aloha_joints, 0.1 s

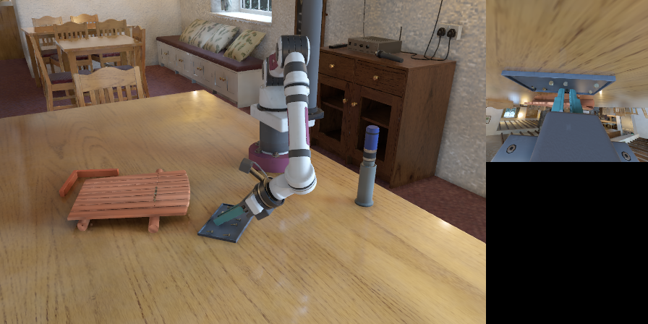R joints -64 64 86 -72 83 -52, 310 251 17, 47 -64 -61, 81 59 0, 10. Camera 664 1038 550, -43 -81 -41, -88 47 -1
[-1.118, 1.121, 1.493, -1.249, 1.444, -0.909, 0.12]

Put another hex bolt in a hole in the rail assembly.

[-1.118, 1.124, 1.492, -1.249, 1.442, -0.907, 0.12]
